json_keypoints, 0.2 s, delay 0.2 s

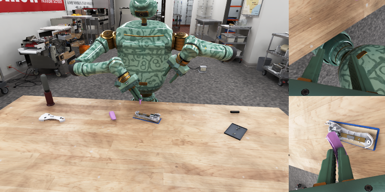R 470 6 883, 13 58 -80, 0 -81 -59, 6. L 384 160 975, -31 -45 -84, -48 -69 54, 42. Base. Camera 1311 100 1326, -89 -7 -45, -8 100 1
{"right": {"points": [454.8, -63.7, 979.6, 470.5, 16.8, 891.0, 470.4, -4.4, 875.6]}, "left": {"points": [420.4, 214.2, 1075.8, 368.6, 139.1, 991.8, 398.8, 181.9, 958.0]}, "base": [0.0, 0.0, 0.000]}

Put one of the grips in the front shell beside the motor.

{"right": {"points": [502.0, -20.5, 965.0, 464.6, 40.1, 867.6, 474.2, 20.7, 855.0]}, "left": {"points": [418.9, 216.3, 1075.3, 366.5, 141.5, 991.3, 396.7, 184.3, 957.5]}}
